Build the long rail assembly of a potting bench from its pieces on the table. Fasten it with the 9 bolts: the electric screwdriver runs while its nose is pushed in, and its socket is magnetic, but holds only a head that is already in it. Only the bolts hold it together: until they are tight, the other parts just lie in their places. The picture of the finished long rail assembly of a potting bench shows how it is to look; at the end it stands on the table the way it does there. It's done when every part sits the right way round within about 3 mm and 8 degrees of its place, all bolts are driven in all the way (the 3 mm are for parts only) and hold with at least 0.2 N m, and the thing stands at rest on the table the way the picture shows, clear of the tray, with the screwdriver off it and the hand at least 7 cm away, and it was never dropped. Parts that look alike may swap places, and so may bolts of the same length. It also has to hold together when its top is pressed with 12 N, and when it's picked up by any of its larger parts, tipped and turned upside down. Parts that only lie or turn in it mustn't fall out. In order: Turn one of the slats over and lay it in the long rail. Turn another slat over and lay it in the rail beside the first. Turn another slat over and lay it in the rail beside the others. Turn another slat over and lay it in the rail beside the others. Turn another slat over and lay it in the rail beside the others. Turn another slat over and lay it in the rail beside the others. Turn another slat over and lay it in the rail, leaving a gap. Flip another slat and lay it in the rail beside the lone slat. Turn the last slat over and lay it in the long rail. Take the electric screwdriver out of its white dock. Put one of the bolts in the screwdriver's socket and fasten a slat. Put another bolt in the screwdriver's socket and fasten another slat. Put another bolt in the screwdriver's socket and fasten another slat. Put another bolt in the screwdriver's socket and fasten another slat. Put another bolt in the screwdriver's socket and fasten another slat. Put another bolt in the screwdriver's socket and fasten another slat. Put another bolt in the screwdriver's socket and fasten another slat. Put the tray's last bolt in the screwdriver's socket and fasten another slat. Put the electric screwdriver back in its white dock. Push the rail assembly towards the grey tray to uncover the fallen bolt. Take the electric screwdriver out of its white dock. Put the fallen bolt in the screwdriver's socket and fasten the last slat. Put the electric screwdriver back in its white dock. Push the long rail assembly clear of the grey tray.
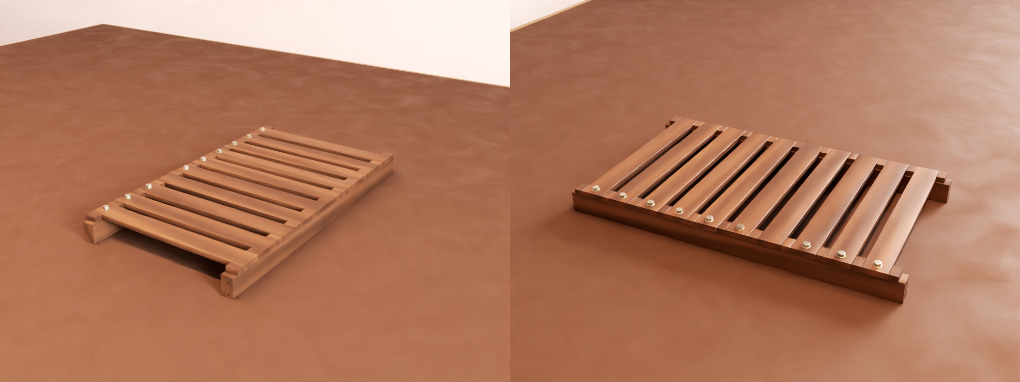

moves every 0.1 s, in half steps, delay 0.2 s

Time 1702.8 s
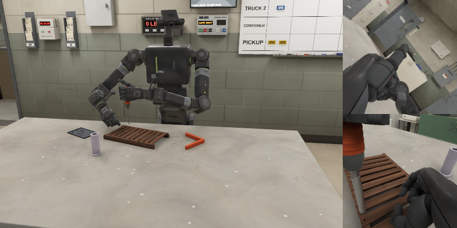C518 R423645639556582489519474405006t518532606i518563608m506544574r490540566l479539560e380618735 L423596658421489560558515580000t568406580i522457574m505463568r489464567l471455574e543627683

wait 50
L502498502
L502504502
L500510504
L500512502
L502510502
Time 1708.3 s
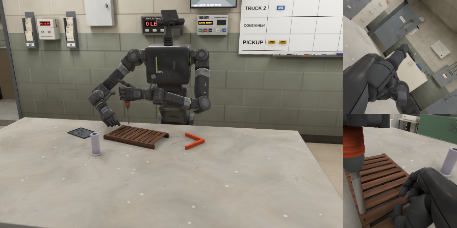C518 R423645639556582489519474405006t518532606i518563608m506544574r490540566l479539560e380618735 L423597658421489560558515580000t568406580i522457574m505463568r489464567l471455574e543628684

L504508502
L502508502
L502506500r500499496
L502504500
